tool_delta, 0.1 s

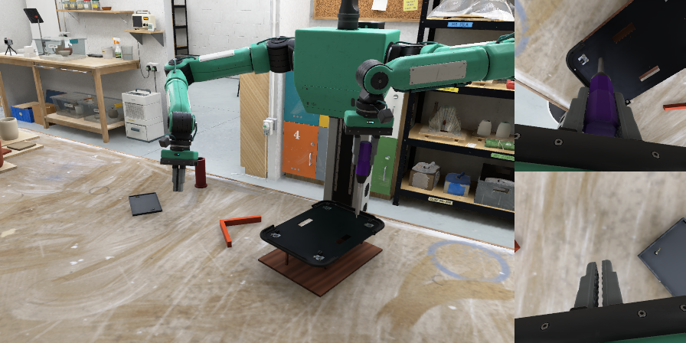R -251 560 1218, -5 93 -35, -98 2 19, 6. L 271 370 986, 0 100 5, -100 -1 5, 29. Base. Camera 650, 0 38 92, 100 -1 0

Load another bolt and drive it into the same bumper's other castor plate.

R480544500492483528502 L511468505501500500471 B500500500
